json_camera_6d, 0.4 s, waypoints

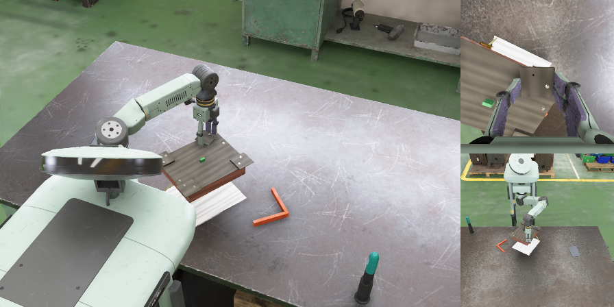R -85 -65 1876, -1 74 67, 50 -58 65, 58. Base. Camera 1448, -1 -73 -69
{"arm": {"position": [-0.085, -0.065, 1.876], "rotation": [-0.868, -0.345, 0.359, 0.497, -0.580, 0.645], "gripper": 0.058}, "base": [0.000, 0.000, 0.000]}

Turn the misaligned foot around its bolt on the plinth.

{"arm": {"position": [-0.085, -0.065, 1.875], "rotation": [-0.866, -0.344, 0.363, 0.500, -0.568, 0.653], "gripper": 0.045}, "base": [0.000, 0.000, 0.000]}
